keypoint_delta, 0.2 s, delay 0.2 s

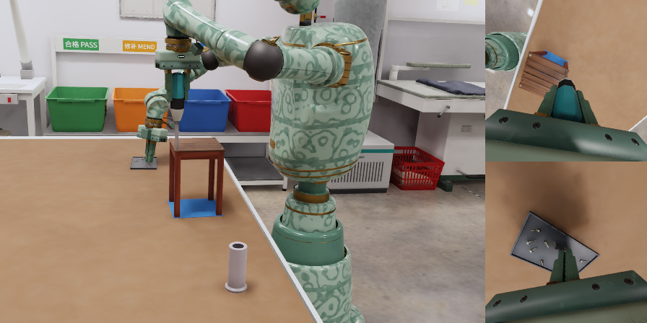R -322 565 1891, -10 98 -15, 83 0 -55, 2. L -163 238 1400, 0 100 1, -89 0 -46, 34. Base. Camera 588, 1 28 96, 100 -5 0

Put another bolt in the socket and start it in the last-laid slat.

R511447486499498479496499492 L500501500532500515471501483 B500500500
